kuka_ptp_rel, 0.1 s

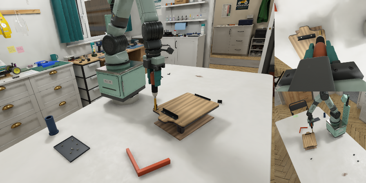R joints -5 22 -29 129 19 34 70, 337 -152 234, 0 0 -100, -95 31 0, 34. Camera 717 -763 517, -57 71 -41, 80 59 -8

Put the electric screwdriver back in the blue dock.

PTP_REL {A1 -0.10, A2 -0.05, A3 -0.05, A4 -0.06, A5 -0.20, A6 0.12, A7 -0.02}
GRIP(0.4)
